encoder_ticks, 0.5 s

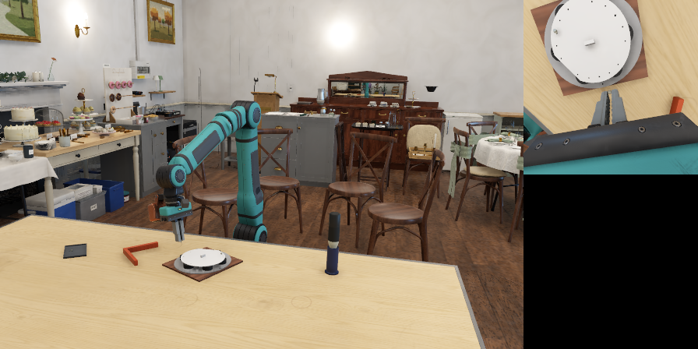R joints 38 1 113 11 65 98, 545 -334 76, 14 11 -98, 63 -77 0, 6. Base. Camera 2099 -322 671, -96 17 -23, 18 98 2
2483,2057,3329,2169,2782,3160,6,0,0,2048

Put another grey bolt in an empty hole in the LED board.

2459,2055,3365,2208,2745,3152,0,0,0,2048
